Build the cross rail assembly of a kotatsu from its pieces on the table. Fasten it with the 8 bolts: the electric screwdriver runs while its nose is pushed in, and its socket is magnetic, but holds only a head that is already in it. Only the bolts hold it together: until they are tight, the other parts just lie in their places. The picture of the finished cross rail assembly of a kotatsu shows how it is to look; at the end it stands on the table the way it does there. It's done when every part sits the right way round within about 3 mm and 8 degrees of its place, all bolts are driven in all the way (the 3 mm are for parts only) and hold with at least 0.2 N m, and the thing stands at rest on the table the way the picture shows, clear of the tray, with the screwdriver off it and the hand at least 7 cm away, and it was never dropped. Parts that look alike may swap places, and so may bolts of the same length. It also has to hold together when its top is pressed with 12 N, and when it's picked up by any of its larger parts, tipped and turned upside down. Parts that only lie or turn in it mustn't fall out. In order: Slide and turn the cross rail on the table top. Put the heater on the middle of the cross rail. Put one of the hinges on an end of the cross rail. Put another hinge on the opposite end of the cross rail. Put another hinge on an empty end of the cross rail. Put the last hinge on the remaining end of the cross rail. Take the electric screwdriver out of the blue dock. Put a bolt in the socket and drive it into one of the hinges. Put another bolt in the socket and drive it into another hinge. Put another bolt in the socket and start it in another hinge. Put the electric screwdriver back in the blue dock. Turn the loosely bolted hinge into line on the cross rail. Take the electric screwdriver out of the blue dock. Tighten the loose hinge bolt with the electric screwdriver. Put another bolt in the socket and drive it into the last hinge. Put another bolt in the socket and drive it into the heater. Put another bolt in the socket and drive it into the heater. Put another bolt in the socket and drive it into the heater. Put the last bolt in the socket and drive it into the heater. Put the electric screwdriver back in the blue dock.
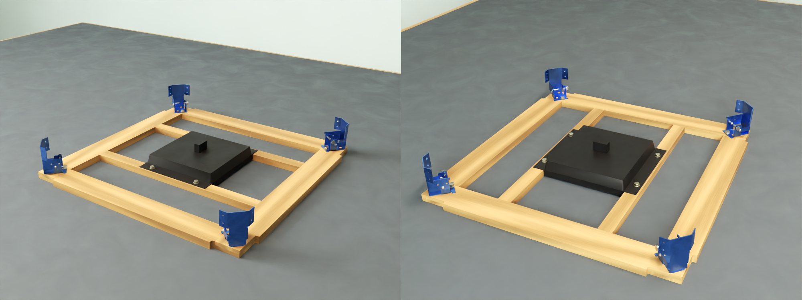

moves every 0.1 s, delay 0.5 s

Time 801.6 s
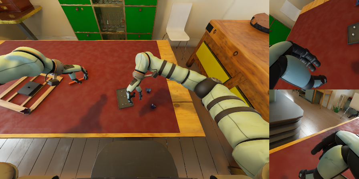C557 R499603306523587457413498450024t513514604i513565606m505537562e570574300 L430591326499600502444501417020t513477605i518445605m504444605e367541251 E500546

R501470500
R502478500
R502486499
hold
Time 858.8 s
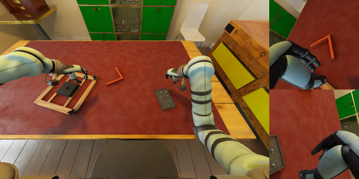C557 R555601332520597510433507574024t512514604i512564606m506536562e581611265 L429591327499600502444501417020t513477605i518445605m504444605e366541251 E500546

R546507475486497516500e530485479
R545508475486497516500
R539513478488497514500
R532520482490498511500
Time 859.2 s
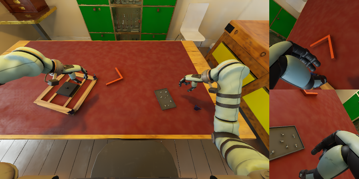C557 R575604322496599489428505569024t512514604i512564606m506536562e598607255 L429591327499600502444501417020t513477605i518445605m504444605e366541251 E500546

R518525487494499506500
R503527492498499502500
R496522494
R495515494
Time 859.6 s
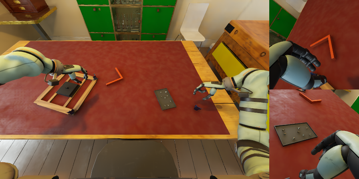C557 R596611311472590467424500565024t512514604i512564606m506536562e610600246 L429591327499600502444501417020t513477605i518445605m504444605e366541251 E500546

R496507495
hold
R500499499
hold
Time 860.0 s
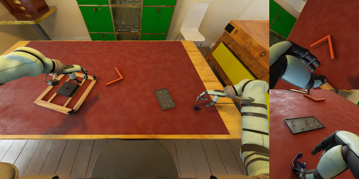C557 R599621308469587463423499564024t512514604i512564606m506536562e608603243 L429591327499600502444501417020t513477605i518445605m504444605e366541251 E500546

hold
hold
hold
hold
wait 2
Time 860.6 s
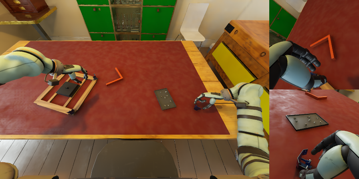C557 R598623307469588463423500564024t512514604i512564606m506536562e607604242 L429591327499600502444501417020t513477605i518445605m504444605e366541251 E500546

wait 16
R499502498
R498505498
R497507497500501500500
R497509496
R497508496
R497505497
hold
hold
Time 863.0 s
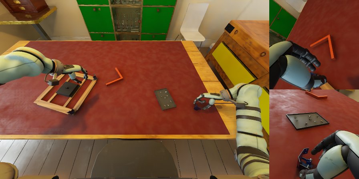C557 R597625307469588463423500564024t512514604i512564606m506536562e606606241 L429591327499600502444501417020t513477605i518445605m504444605e366541251 E500546

hold
hold
hold
Rt500503501i500496500
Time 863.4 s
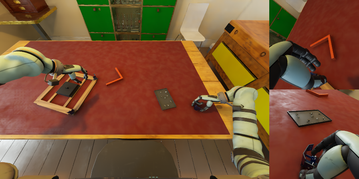C557 R596629305469588463423500564024t512514604i512564606m506536562e604607240 L429591327499600502444501417020t513477605i518445605m504444605e366541251 E500546

Rt500505500i500494500
Ri500494500
Rt500505500i500494500
Rt500504500i500494500
Rt500504500i500494500
Rt500504500i500493500
Rt500502500i500498500
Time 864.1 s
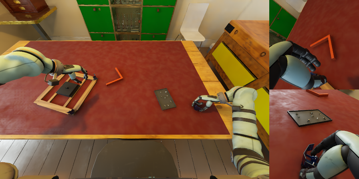C557 R596629305469588463423500564018t512518604i513560606m506536562e604607240 L429591327499600502444501417020t513477605i518445605m504444605e366541251 E500546

Rt500505499i501493498
Rt501510497i502489496m500500498
Rt501514496i502485495m500500497
Ri502487495
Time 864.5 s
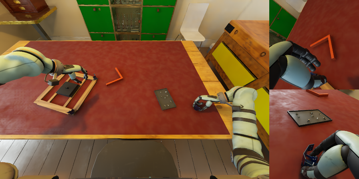C557 R596629305469588463423500564012t513521605i512554606m506536562e604607240 L429591327499600502444501417020t513477605i518445605m504444605e366541251 E500546

Rt501515496i502486495m500500497
Rm500500497
Ri502487496
Rm500500497
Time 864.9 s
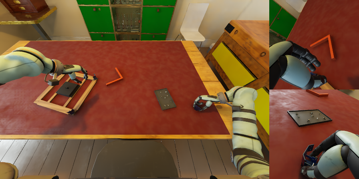C557 R596629305469588463423500564010t513522604i513552605m506536561e604607240 L429591327499600502444501417020t513477605i518445605m504444605e366541251 E500546

Rt502515496
Rm500500497
hold
Rm500500498
Rm500501498
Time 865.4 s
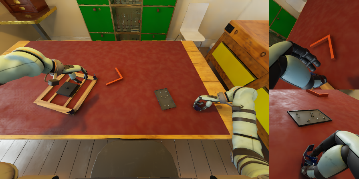C557 R596629305469588463423500564010t512522604i513552605m506537557e604607240 L429591327499600502444501417020t513477605i518445605m504444605e366541251 E500546

hold
hold
hold
hold
hold
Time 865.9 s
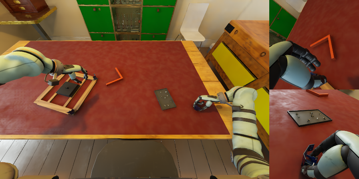C557 R596629305469588463423500564010t513522604i513552605m506538553e604607240 L429591327499600502444501417020t513477605i518445605m504444605e366541251 E500546

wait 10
R500495499
R501491499
R501487499
R500482499
R499476499
R498472500
R499476500500500500500
R500484499
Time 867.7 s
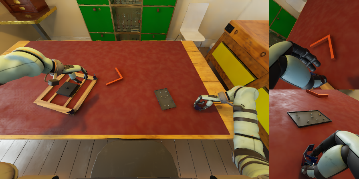C557 R596626305469588463423500564010t513522604i513552606m506538553e606606240 L429591327499600502444501417020t513477605i518445605m504444605e366541251 E500546

R500491499
hold
hold
hold
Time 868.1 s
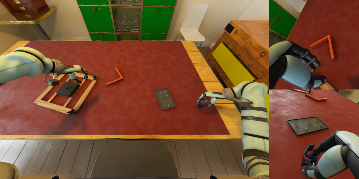C557 R596616306469588464423500564010t513522604i513552606m506538553e612600240 L429591327499600502444501417020t513477605i518445605m504444605e366541251 E500546

hold
hold
hold
hold
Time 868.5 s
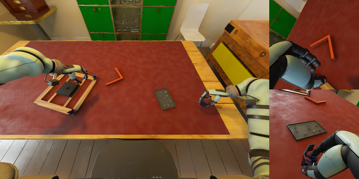C557 R596613306469588463423500564010t513522604i513552606m506538553e613599240 L429591327499600502444501417020t513477605i518445605m504444605e366541251 E500546

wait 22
R500498499 L500498499
R500494499e499501503 L500495499
R500490499 L500491499
R499484499 L500483498
R499477499 L500476498
R500473498 L500473498
R501474498 L499475499
R500481499 L499481499
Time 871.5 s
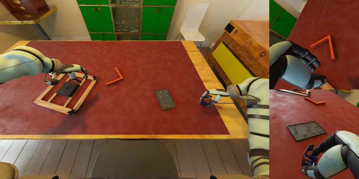C557 R596611305469588464423500564010t513522604i513552606m506538553e613599240 L429589327499600502444501417020t513477605i518445605m504444605e366540251 E500546

R499488499 L500488500
L500494500
R500497499
hold
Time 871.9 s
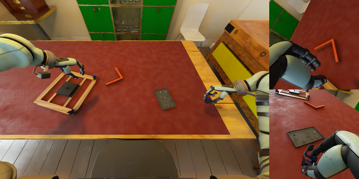C557 R596601305470588464423500564010t513522604i513552606m506538553e618592240 L429579326499600502444501417020t513477605i518445605m504444605e366536250 E500546

hold
hold
hold
B500503500
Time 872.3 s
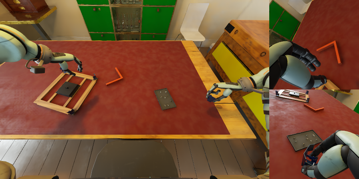C557 R596598305469588464423500564010t513523604i513552606m506538553e620590240 L429576327499600502444501417020t513477605i518445605m504444605e367535250 E500546

B500508500
B500514500
B500519500
B500524500
B500530500
B500535500
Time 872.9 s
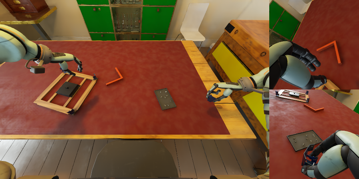C557 R596598305469588463423500564010t513523604i513552606m506538553e618590241 L429576327499600502444501417020t513477605i518445605m504444605e365535250 E500546

B499539500
B499543500
B500548500
B500552500
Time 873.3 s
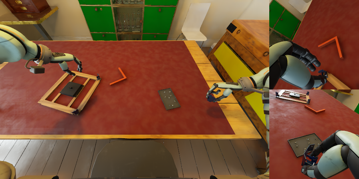C557 R596598305469588464423500564010t513523604i513552606m506538553e617590241 L429576327499600502444501417020t513477605i518445605m504444605e364535250 E500546

B500556500
B500559500
B499562500
B499564500
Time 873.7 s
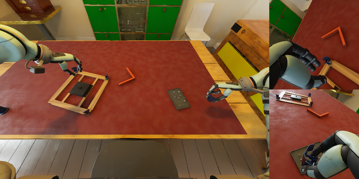C557 R596598305469588464423500564010t513523604i513552606m506538553e616590241 L429576327499600502444501417020t513477605i518445605m504444605e363535250 E500546

B500567500
B500569500
B499570500
B499571500
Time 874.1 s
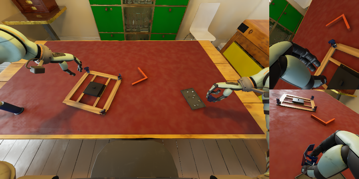C557 R596598305469588463423500564010t513523604i513552606m506538553e616590240 L429576327499600502444501417020t513477605i518445605m504444605e363535250 E500546

L500498498 B500572500
B500573500
B499573500
B499572500
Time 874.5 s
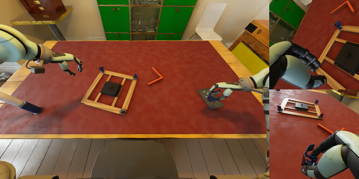C557 R596598305469588463423500564010t513523604i513552606m506538553e615590240 L429576327499600502444501417020t513477605i518445605m504444605e363535250 E500546

B500571500
B500569500
B499567500
B499566500
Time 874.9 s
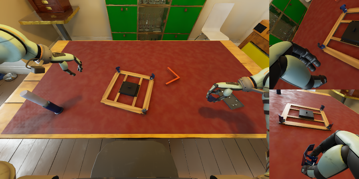C557 R596598305469588463423500564010t513523604i513552606m506538553e615590240 L429576327499600502444501417020t513477605i518445605m504444605e362535250 E500546

B500563500
B500560500
B500557500
B500553499
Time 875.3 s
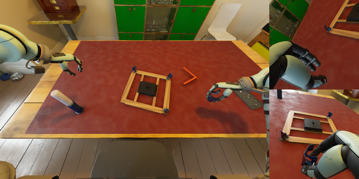C557 R596598305469588463423500564010t513523604i513552606m506538553e620590240 L429576327499600502444501417020t513477605i518445605m504444605e367535250 E500546

B499549500
B499546500
B500541500
B500536500
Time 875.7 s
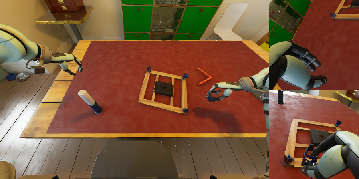C557 R596598305469588463423500564010t513523604i513552606m506538553e617590241 L429576327499600502444501417020t513477605i518445605m504444605e364535250 E500546

B500531500
B500526500
B500521500
B500515500
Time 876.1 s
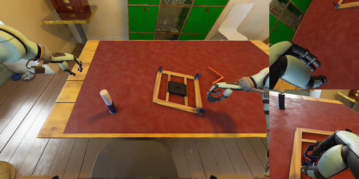C557 R596598305469588464423500564010t513523604i513552606m506538553e618590241 L430576327499600502444501417020t513477605i518445605m504444605e365535250 E500546

B500510500
hold
hold
hold
